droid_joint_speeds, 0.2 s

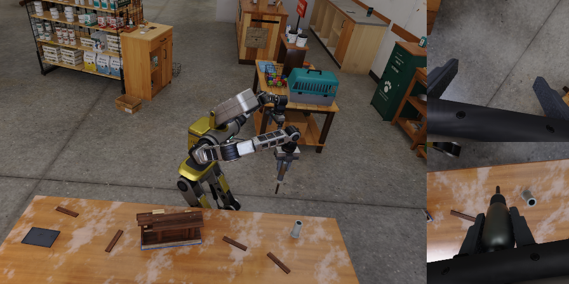R joints 130 21 -106 70 -55 102 -80, 472 -114 375, 0 0 -100, 79 61 0, 34. L joints 151 84 -115 128 -60 115 -84, 257 334 287, -5 0 -100, -73 69 4, 110. Torso joints 339. Base. Camera 720 -1318 1346, -38 71 -58, 85 52 8

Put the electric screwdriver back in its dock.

[0.02, 0.10, -0.01, 0.09, -0.01, 0.01, 0.07, 0.78, -0.02, -0.03, 0.00, -0.06, -0.02, 0.00, -0.04, 0.00, 0.000, 0.000, 0.000, 0.48]
